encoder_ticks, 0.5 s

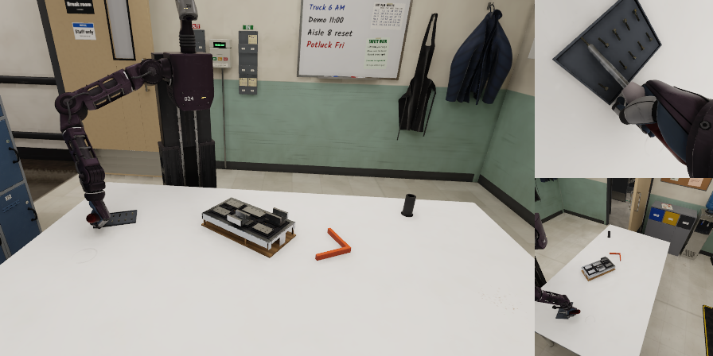R joints 12 73 -63 87 53 -32 -50, 296 -464 15, 7 -65 -76, 26 75 -61, 0, tips 31 53 87, 16 28 62, 5 28 63, -7 22 60, -18 23 60. Torso joints 775. Base. Camera 1461 -366 671, -81 43 -41, 46 89 2
2188,2880,1326,3040,2649,1689,1480,0,31,53,87,16,28,62,5,28,63,-7,22,60,-18,23,60,775,0,0,2048

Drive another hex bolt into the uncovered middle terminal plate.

2201,2862,1331,3041,2600,1612,1533,0,29,63,80,17,39,45,6,35,41,-9,34,42,-19,34,37,775,0,0,2048
